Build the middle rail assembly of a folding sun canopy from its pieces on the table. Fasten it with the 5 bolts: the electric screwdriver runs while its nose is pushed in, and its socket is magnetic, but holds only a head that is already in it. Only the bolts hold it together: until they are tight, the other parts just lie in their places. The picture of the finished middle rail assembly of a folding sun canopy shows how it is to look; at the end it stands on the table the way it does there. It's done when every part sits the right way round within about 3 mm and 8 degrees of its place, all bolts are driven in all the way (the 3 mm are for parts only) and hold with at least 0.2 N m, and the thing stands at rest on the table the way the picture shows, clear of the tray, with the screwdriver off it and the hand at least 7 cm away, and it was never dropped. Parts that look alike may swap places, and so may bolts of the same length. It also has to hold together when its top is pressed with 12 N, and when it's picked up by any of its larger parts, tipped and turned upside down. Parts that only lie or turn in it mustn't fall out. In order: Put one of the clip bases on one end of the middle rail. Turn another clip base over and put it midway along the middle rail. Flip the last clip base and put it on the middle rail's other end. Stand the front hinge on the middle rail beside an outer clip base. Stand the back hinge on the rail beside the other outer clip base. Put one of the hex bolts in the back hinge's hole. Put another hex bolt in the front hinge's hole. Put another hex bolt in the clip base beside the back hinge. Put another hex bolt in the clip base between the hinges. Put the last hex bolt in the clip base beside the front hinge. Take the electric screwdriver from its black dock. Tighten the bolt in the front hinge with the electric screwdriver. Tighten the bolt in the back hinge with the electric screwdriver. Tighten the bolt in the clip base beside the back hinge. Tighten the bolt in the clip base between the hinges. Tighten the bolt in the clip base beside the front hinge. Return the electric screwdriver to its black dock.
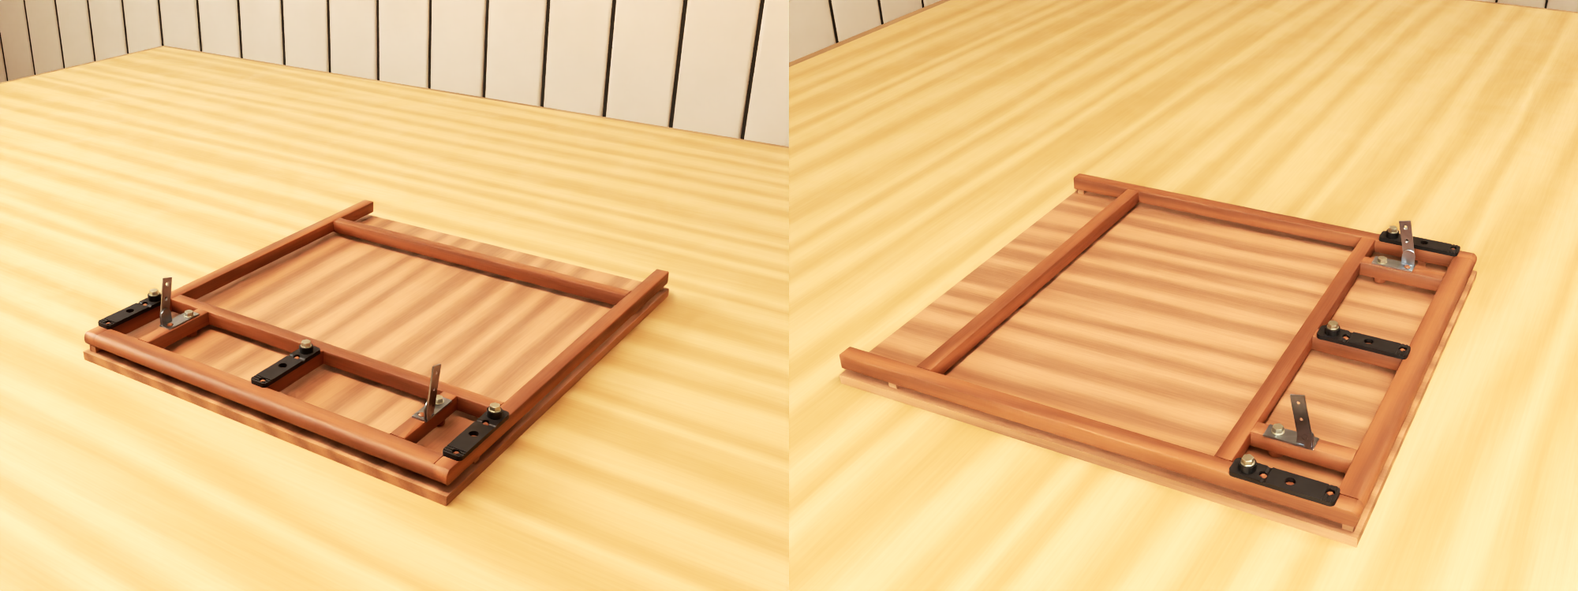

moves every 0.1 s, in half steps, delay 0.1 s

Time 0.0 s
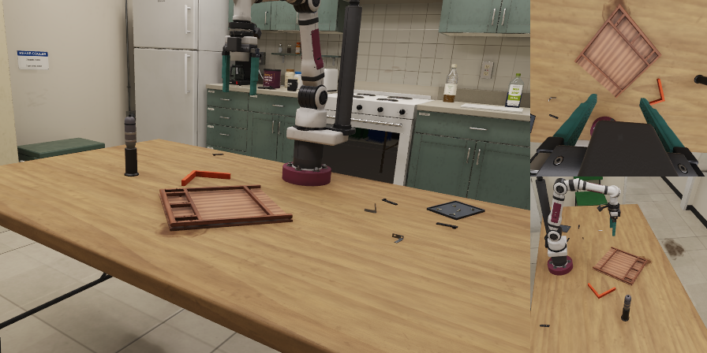C516 R482524553499600504414497552080

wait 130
R510506499503498499500
R523512500503494499500
R546526502506486499500
R564538502510480499496
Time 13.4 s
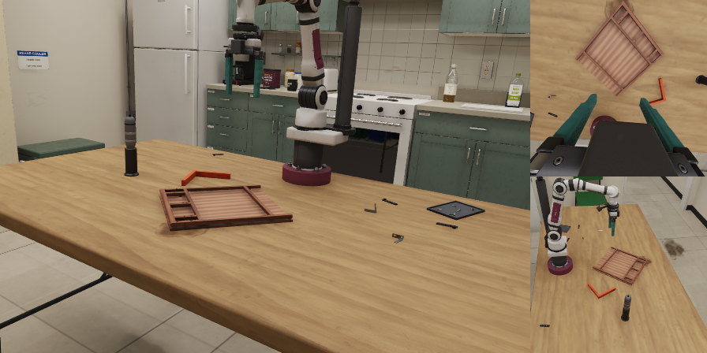C516 R486526553499600505413496549080

R578546503513476498500
R587550504512476496494
R589550503512474496500
R592550500512474496500
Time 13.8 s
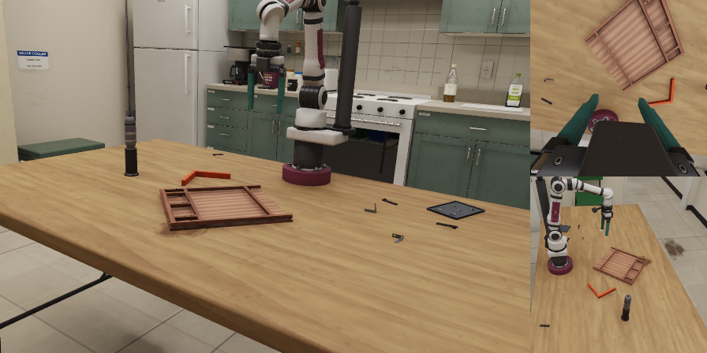C516 R503537553498599514406493532074

R589550503512474496500
R587552507511474497496
R589552508509476496500
R590552506509476496500
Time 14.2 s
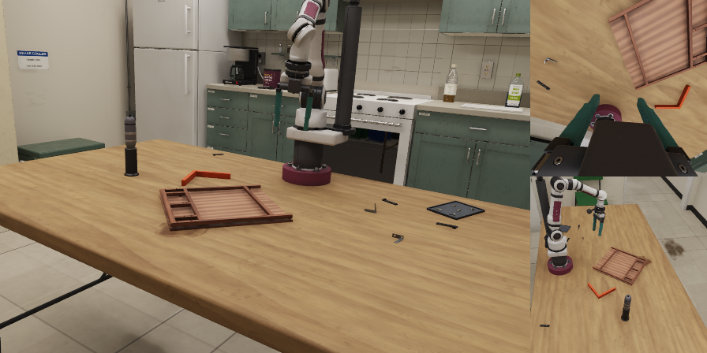C516 R522548553494597522401492512070

R590550506509474496500
R589550508508474495496
R590550510508474495500
R589550512508476495500
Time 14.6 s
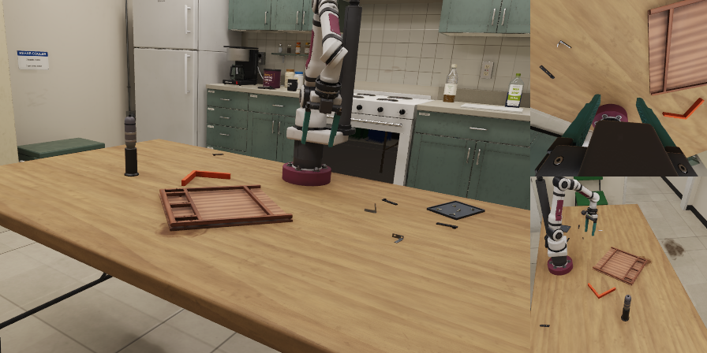C516 R541559555491596528401492493066

R589552512508476495500
R589552512508476495496
R589550512505476496500
R588548514505476496500
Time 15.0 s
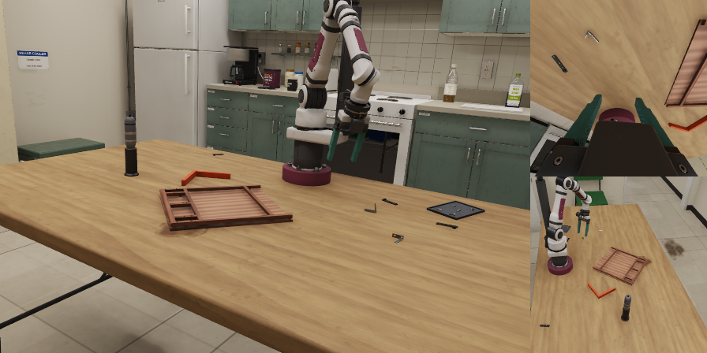C516 R561571557485594531404494474062

R589548515505476496500
R589550515503476495496
R589552515502476497500
R589550512502476497500
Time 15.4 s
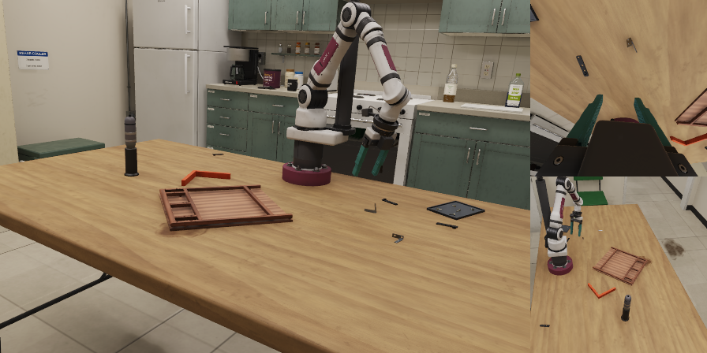C516 R580581560480593531410495456058

R586546513501478494500
R579544516500480493500
R562538514499484494500
R540528511500488496503
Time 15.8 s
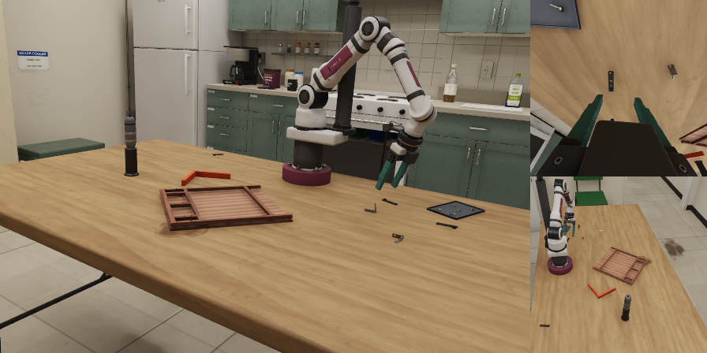C516 R597591563476593529419497442058

R523514505
hold
R501500498499500497495
hold
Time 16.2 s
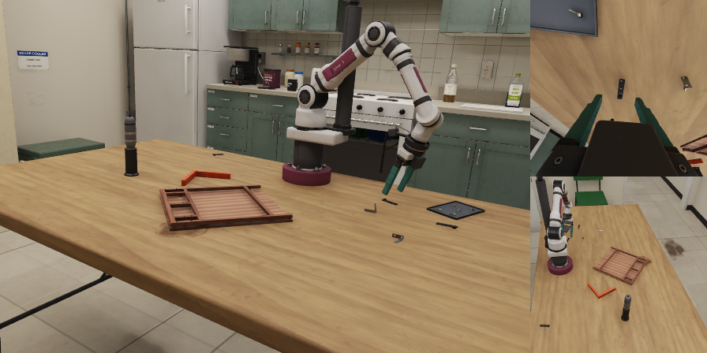C516 R602594564476593528421498439061

R500500500500500500500
hold
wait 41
R500500500500500500495
R499504502
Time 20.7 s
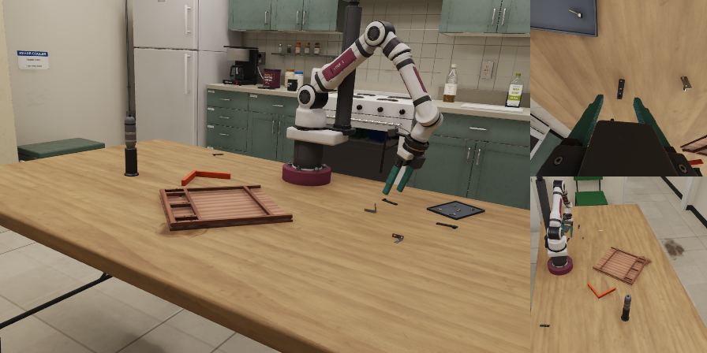C516 R602594564477593528421498439056

R498508503500500500481
R495516504
R493526503500502500490
R492530505
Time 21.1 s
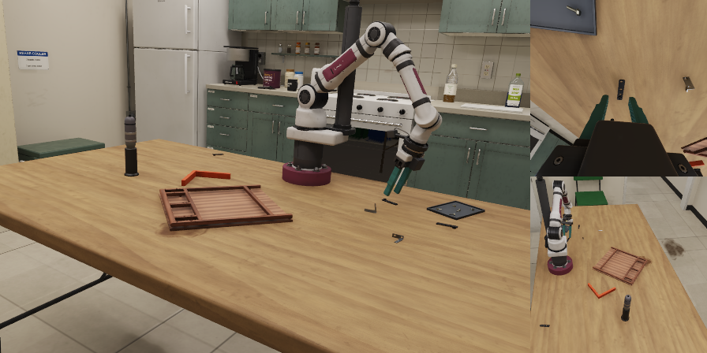C516 R601596564477593528421498439037

R492526505
R496518502
R497512501
hold
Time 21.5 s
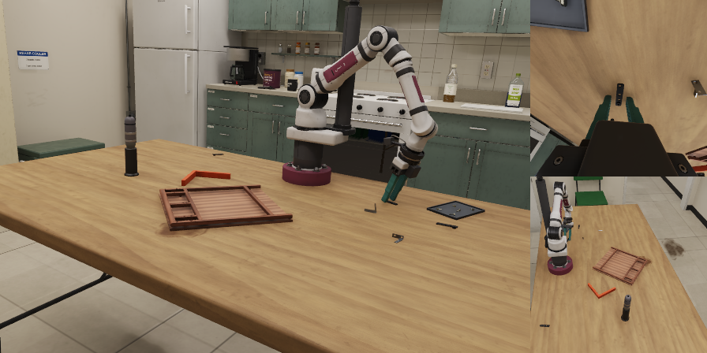C516 R600601565477593528420498439027

R500504500500500500503
hold
R500504500500500500497
hold
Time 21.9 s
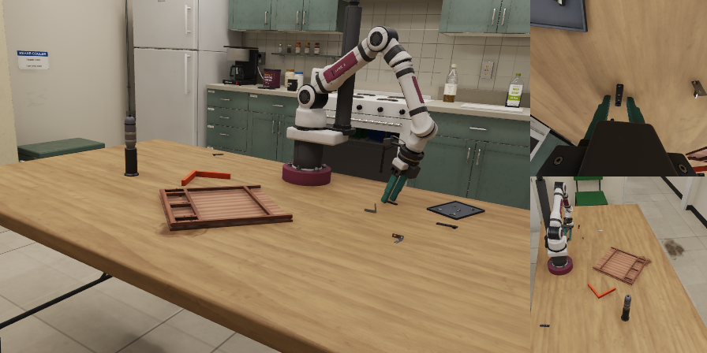C516 R599601565477593529420499439030

hold
hold
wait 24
R499504502498500499497
R499504502498500499496
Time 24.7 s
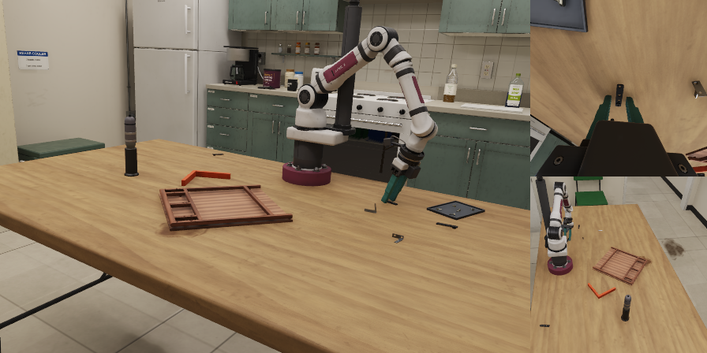C516 R600601565477593528420499440027

R500504500499500502508
R500504500501500503497
R498504499500500500500
hold
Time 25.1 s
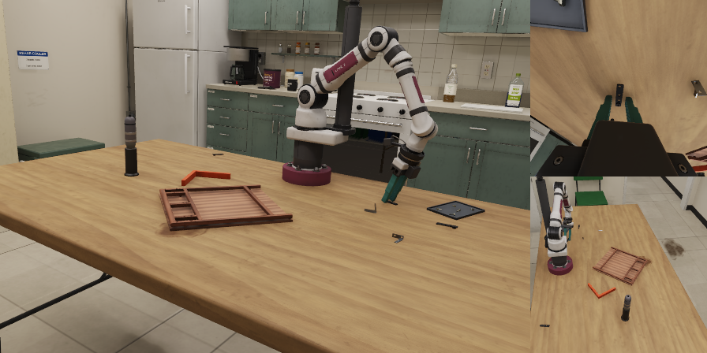C516 R600601565477593528420498440021

R498504499500500500497
hold
R500504500499498502497
hold
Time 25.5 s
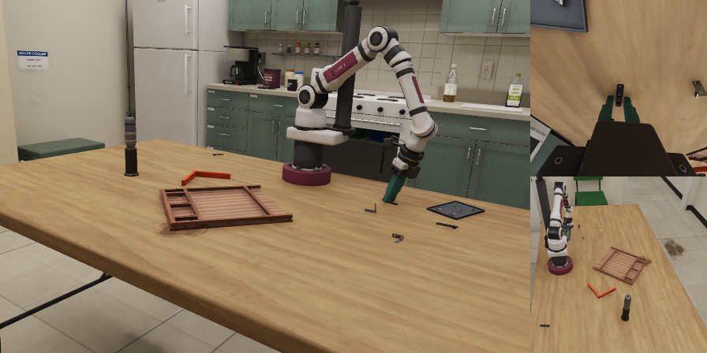C516 R600601565477593528420499440017

R497504501500500500497
hold
R496504500500500500497
hold
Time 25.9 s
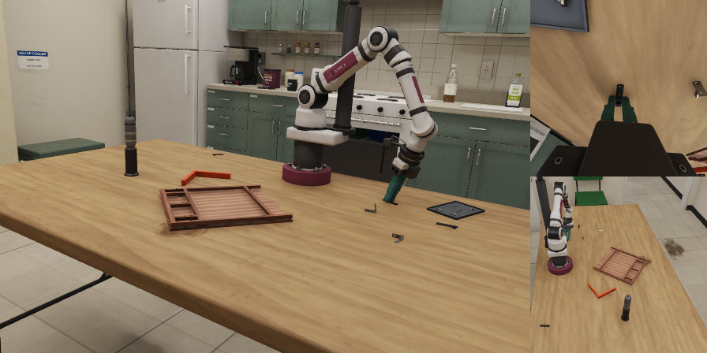C516 R600601565477593528420499439011

R497504501499500502497
hold
hold
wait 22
R497504501500500500494
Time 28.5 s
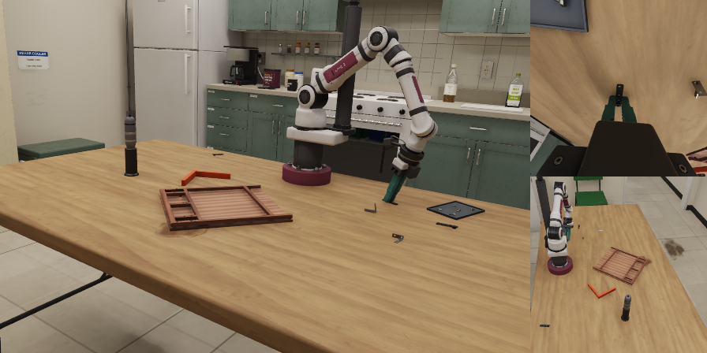C516 R600601565477593528420499440011

R497504501500500500494
R496500500499500502495
R491494499
R482480496502506501500
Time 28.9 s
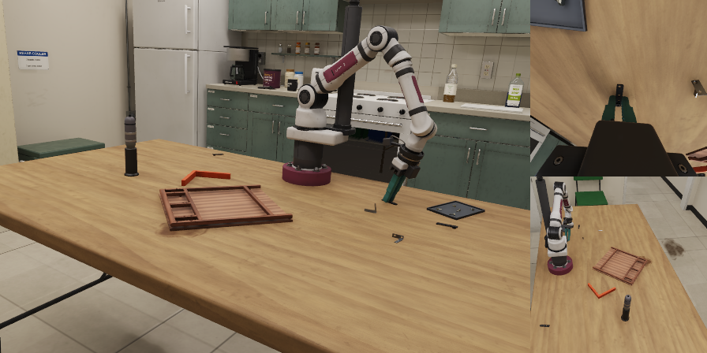C516 R599601565477593528420498440010

R466464491502512501500
R445456487503518502500
R426454487505524503500
R416454488504528505500
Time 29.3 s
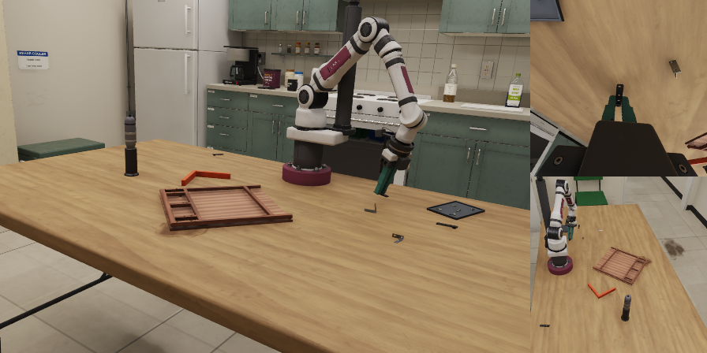C516 R590594563480593532414499449011

R412456491504528505500
R410460490506528506500
R409466488506530506500
R406474489504530505500
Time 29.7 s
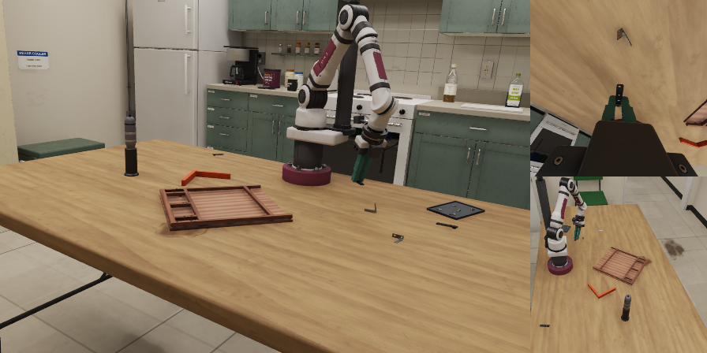C516 R570585561487591538405499468011

R405482491504530505500
R405488491504530505500
R403492490504530505500
R401496489504530505500
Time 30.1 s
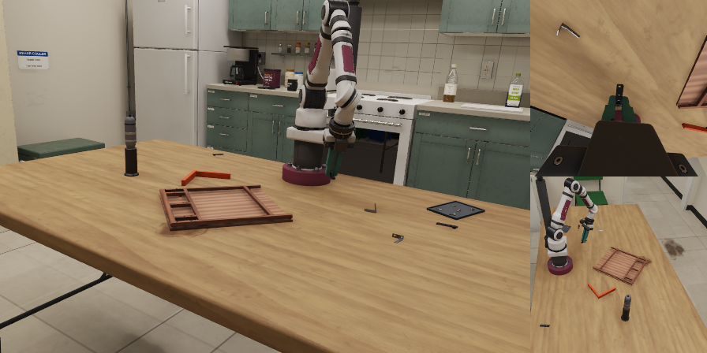C516 R549581559496590543400499492011

R401500489504530505500
R401502489502528504500
R402504492502528504500
R401504493502530504500
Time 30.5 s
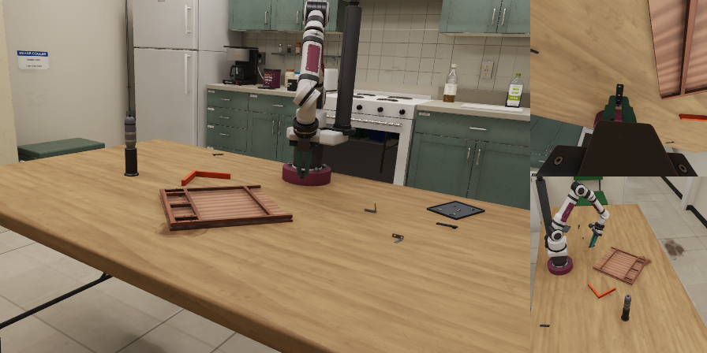C516 R528581557505589545401499514011

R398506494502532504500
R398506494501532506500
R402504496501530506500
R401500498500530504500
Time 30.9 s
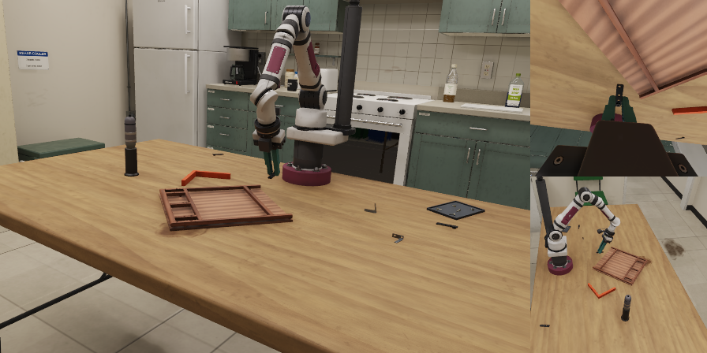C516 R507582557515588544407497537011

R398498498500532504500
R396500497499532506500
R398502498497532505500
R400504499497532505500
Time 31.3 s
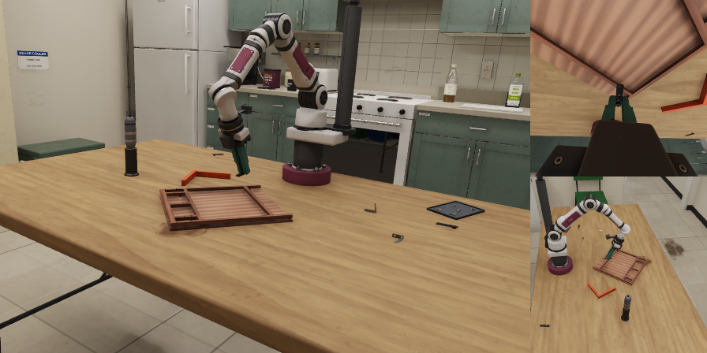C516 R485582557524589539419496559011

R401506500496532507500
R403510501496532507500
R403516501494532506500
R403522501494534506500
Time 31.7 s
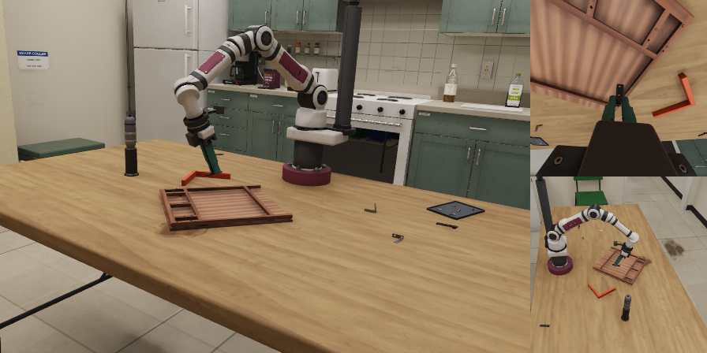C516 R464583558530590530436496577011

R405528503494534506500
R411534504494534506500
R422540504494530506500
R440538503497524505500
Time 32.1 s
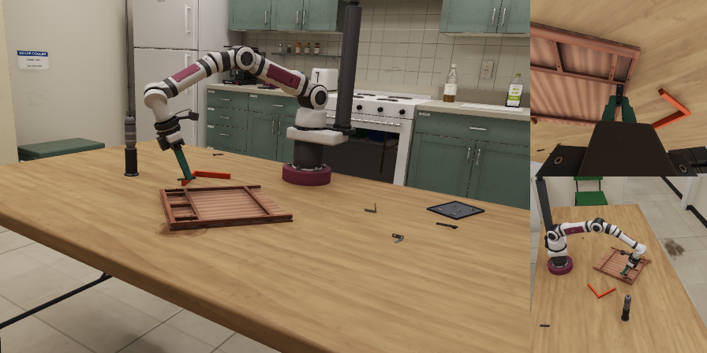C516 R445589560534592519457498590011

R461528502498514503500
R481516500498506503500
R493506500
hold
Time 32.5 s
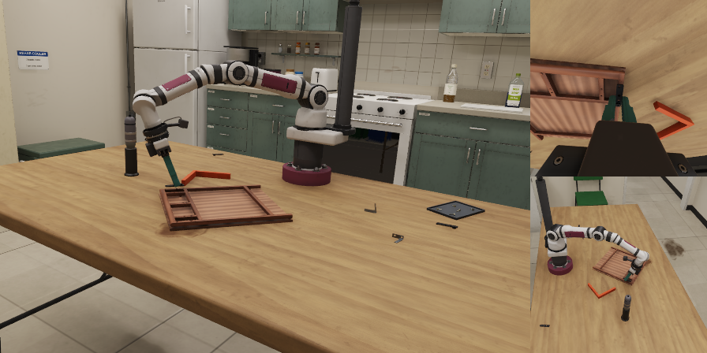C516 R438594560534593514465498594011

R500500500500502500500
hold
hold
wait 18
R498500499
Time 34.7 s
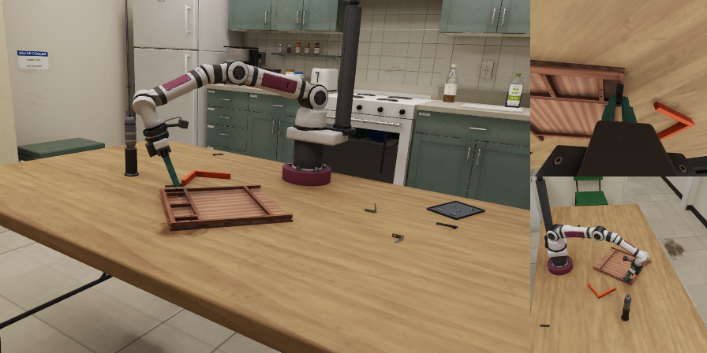C516 R438594560534593514466498594011

R496502500500498500500
hold
R498502499
R497502498
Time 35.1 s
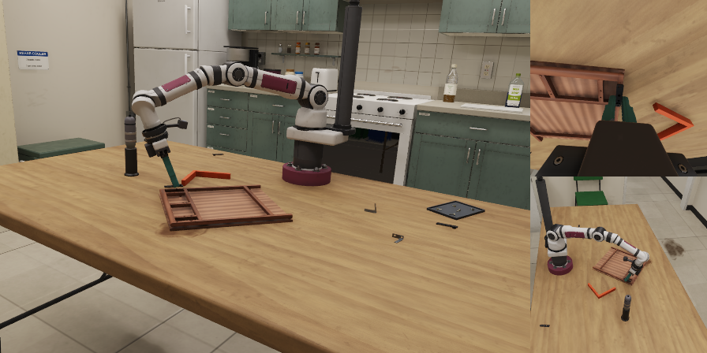C516 R438595560534593514465498594011

R497504498
R498504499
R500506500
R500506500
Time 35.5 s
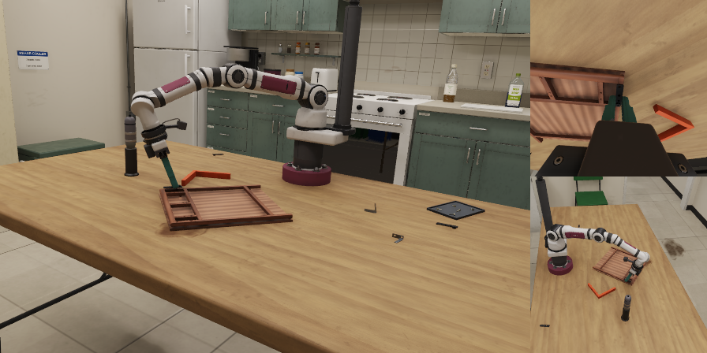C516 R437595560533593514465498594011

R500506500
hold
hold
hold
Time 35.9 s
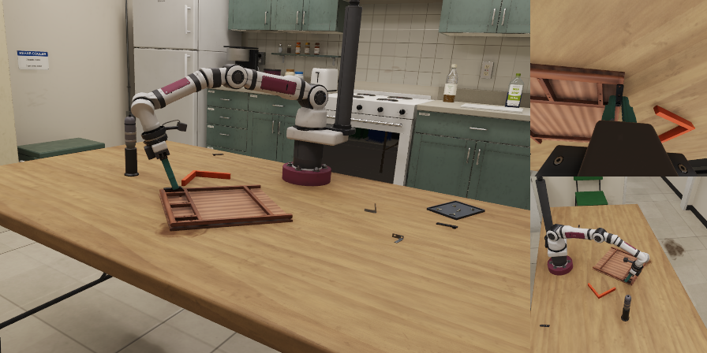C516 R437596560534593514465498594011

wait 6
R500500500500500500514
R500500500500500500511
hold
hold
R498498499
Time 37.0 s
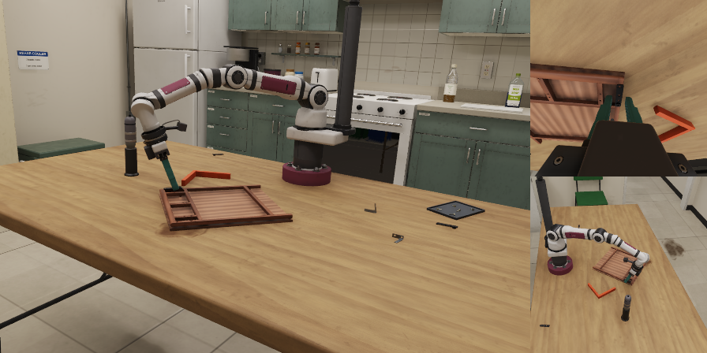C516 R437596560534593514465498594022

R497490498
R497480498
R497472498
R496474500
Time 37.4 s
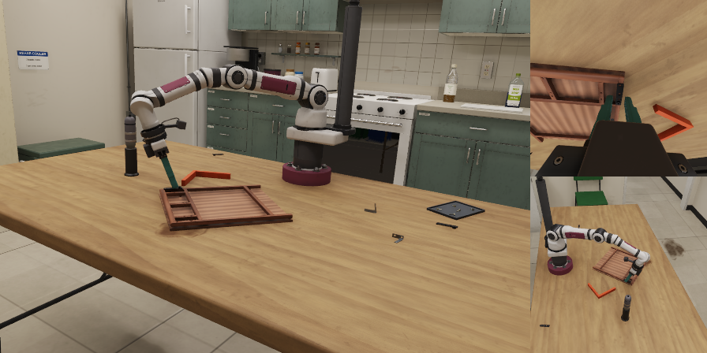C516 R437594560534593514465498594022

R497486501
R500496500
hold
hold
hold
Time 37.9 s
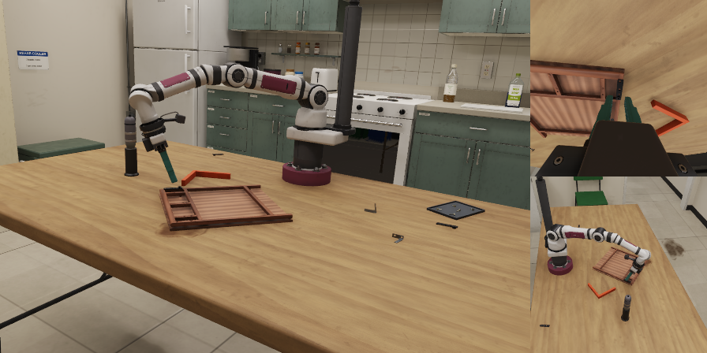C516 R436591559534593514465498594022

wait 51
R500494504
R500486512500498500505
R499478532498496499500
R498472557497496498500
R499470579498496496500
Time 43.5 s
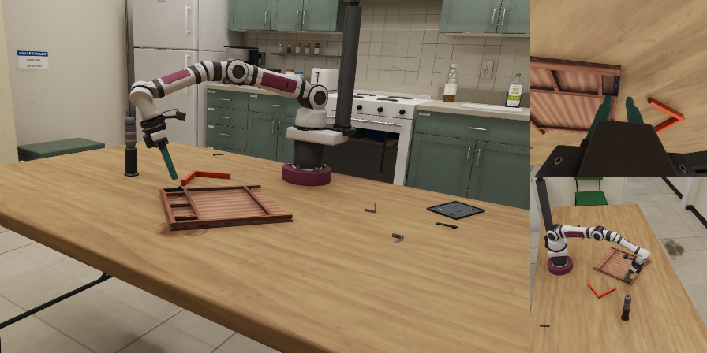C516 R436588563533593514464499593027

R498472595499494497500
R503476603498492499500
R506484605497492498505
R507488603497492498500
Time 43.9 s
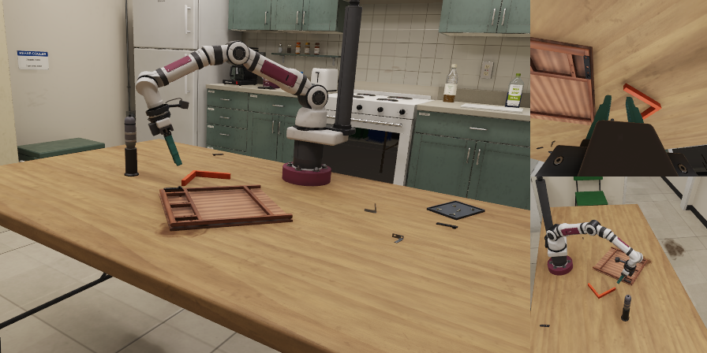C516 R436582582534593513460502592027

R509492604497492501508
R508498601498494503500
R507502600498494503500
R507504600496492502500
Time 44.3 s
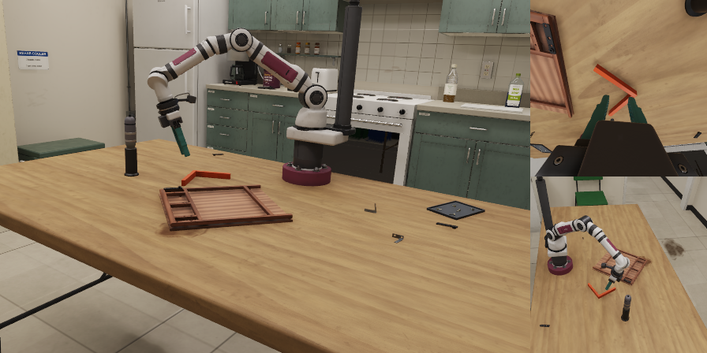C516 R438581604532594511456505589035

R508506601495492504505
R512506603497492505500
R515506605499494506500
R515504605498494508500
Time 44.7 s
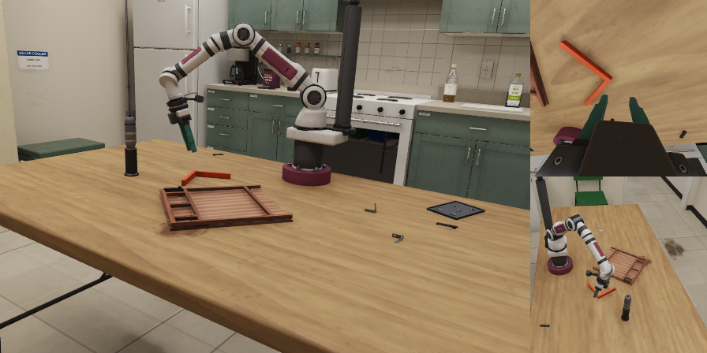C516 R440582625529595509451507587040

R516500604498492508505
R516500604498492508500
R514500603499494509500
R514504600500494512500
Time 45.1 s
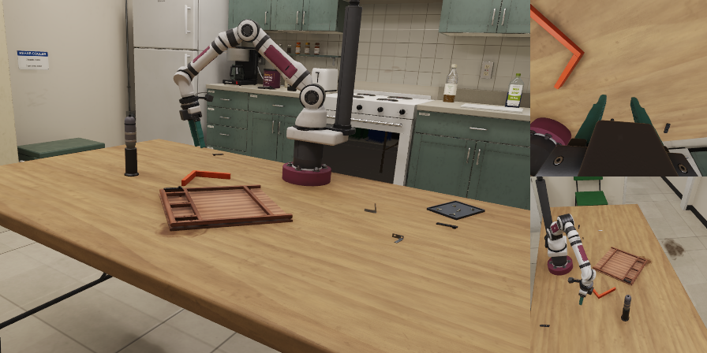C516 R443582648523597506446507584045

R514506600500494512505
R514512603500494512500
R516518604500492512503
R519524603500492512500
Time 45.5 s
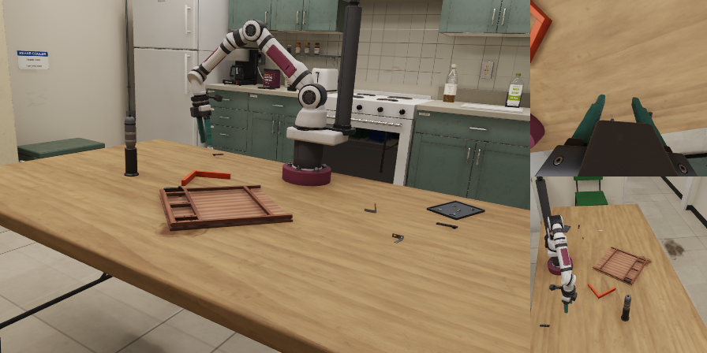C516 R447584669514599505442504582050

R519528599500492512500
R518534593500492512500
R520540585500494512503
R516534566501496510500
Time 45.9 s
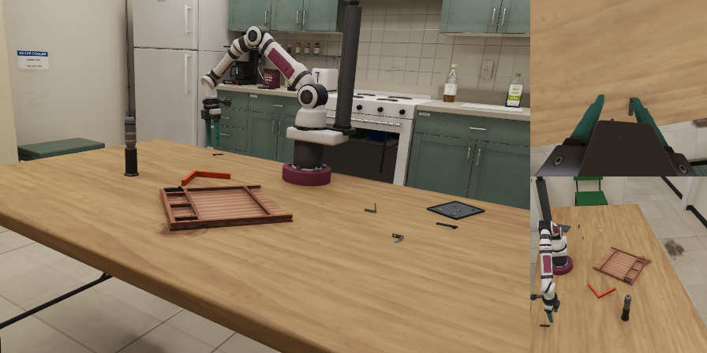C516 R451589690506600504437501578053

R509524543501496506500
R504512524
R501504510502500501500
hold
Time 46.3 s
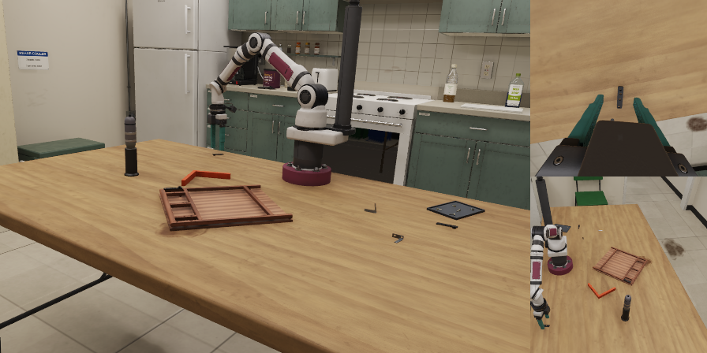C516 R454595700502600503435499576056

hold
hold
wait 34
R500500500500500500503
R500498500499500502500
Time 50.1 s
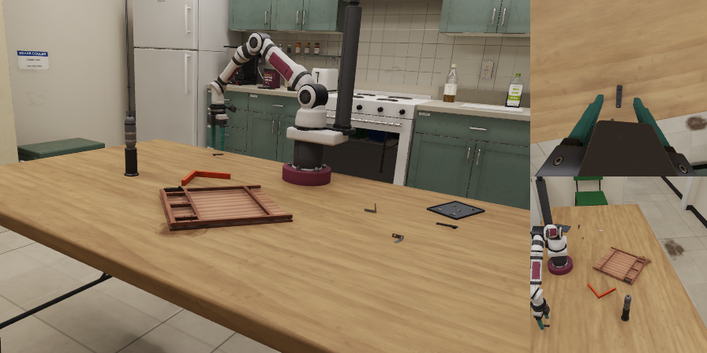C516 R454595700501600504435498576056

R502494501498500503490
R504494505491498511500
R506494509481498519474
R510502511473496528500
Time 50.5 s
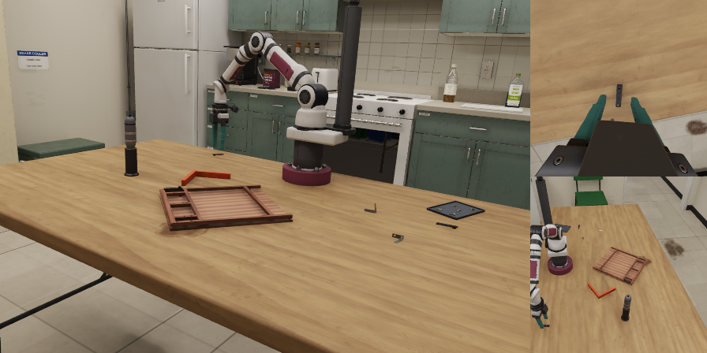C516 R454594701495600499435498576039

R513510513468496537492
R513516513470496538500
R510518511476498532500
R507518507487498520500
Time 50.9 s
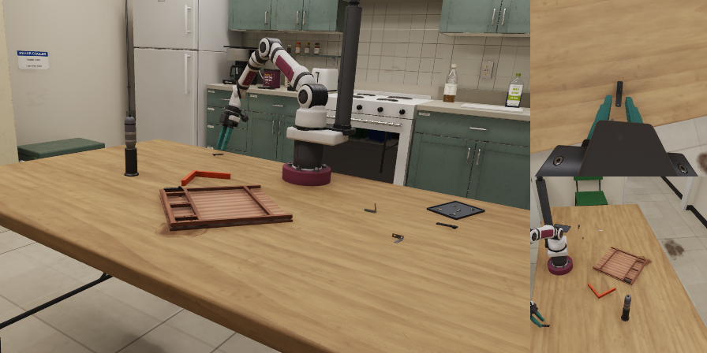C516 R458596704472593477433498575025

R505514503494500510500
R502508501
hold
hold
